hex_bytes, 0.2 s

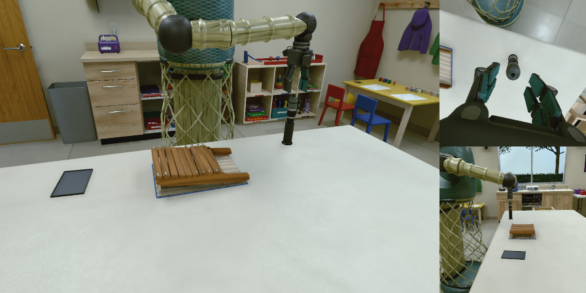R 313 263 1081, 0 100 0, 96 0 28, 60. Base. Camera 517, 1 45 89, 100 -2 0

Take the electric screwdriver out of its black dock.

802809940800800800767800800800
